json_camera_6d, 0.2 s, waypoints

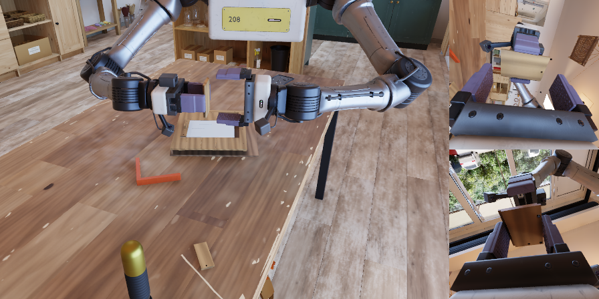R -49 -116 806, 99 7 -12, 14 -51 85, 54. L -4 -117 804, -99 -7 12, 0 -86 -51, 94. Base. Camera 650, 0 -86 -51
{"right": {"position": [-0.049, -0.116, 0.806], "rotation": [0.005, 0.856, 0.517, 0.140, -0.513, 0.847], "gripper": 0.054}, "left": {"position": [-0.004, -0.117, 0.804], "rotation": [-0.135, 0.509, -0.850, 0.000, -0.858, -0.513], "gripper": 0.094}, "base": [0.000, 0.000, 0.000]}

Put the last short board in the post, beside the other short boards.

{"right": {"position": [-0.049, -0.116, 0.806], "rotation": [0.005, 0.856, 0.517, 0.140, -0.512, 0.847], "gripper": 0.050}, "left": {"position": [-0.016, -0.115, 0.804], "rotation": [-0.144, 0.508, -0.849, 0.000, -0.858, -0.513], "gripper": 0.094}, "base": [0.000, 0.000, 0.000]}
